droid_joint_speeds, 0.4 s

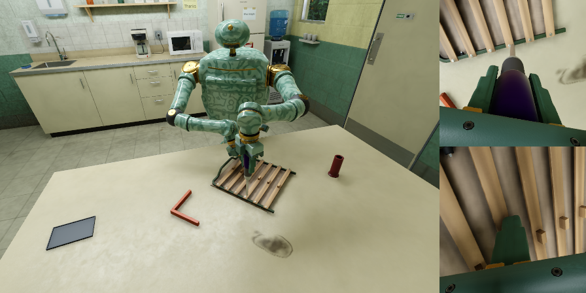R joints 71 6 -89 95 -150 73 -90, 427 143 35, 16 48 -86, 28 82 50, 0. L joints 92 22 -70 65 121 -128 39, 621 177 187, 0 1 -100, 72 69 1, 36. Torso joints 261. Base. Camera 1240 258 692, -80 -24 -55, -27 96 -3

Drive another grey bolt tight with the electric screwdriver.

[0.00, 0.00, 0.00, 0.00, 0.00, 0.00, 0.00, 1.00, -0.02, -0.02, 0.00, 0.01, -0.02, 0.02, 0.00, 0.77, 0.000, 0.000, 0.000, 0.000]
